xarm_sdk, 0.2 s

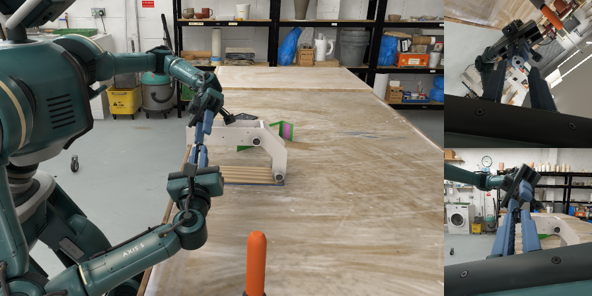R 411 -8 215, -2 94 35, 97 -7 23, 11. L 412 52 235, 1 -94 -35, 51 -29 81, 30. Base. Camera 509 -793 560, -5 92 -39, 100 6 0
right.set_servo_cartesian([411.0, -8.0, 214.9, 33.6, -65.0, -125.3])
right.set_gripper_position(82)
left.set_servo_cartesian([412.5, 52.1, 234.6, 113.2, 28.1, 12.1])
left.set_gripper_position(236)
base.move(0.0, 0.0, 0.0)

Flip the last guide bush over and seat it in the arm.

right.set_servo_cartesian([410.9, -7.9, 215.0, 33.6, -65.0, -125.2])
right.set_gripper_position(0)
left.set_servo_cartesian([411.9, 36.8, 228.5, 113.5, 28.0, 12.3])
base.move(-0.1, 0.0, 0.0)
